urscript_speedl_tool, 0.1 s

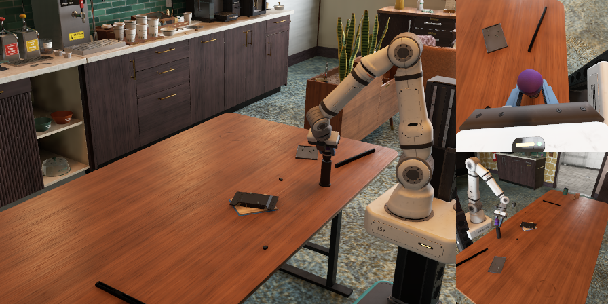R 382 787 1878, 29 79 54, 89 -1 -46, 37. Base. Camera 930, 0 39 92, 100 0 0

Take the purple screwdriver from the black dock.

speedl(in_tool([0.037, 0.000, -0.048, 0.00, 0.00, 0.00]), a=5)
rq_move(253)
set_base([0.000, 0.000, 0.00])
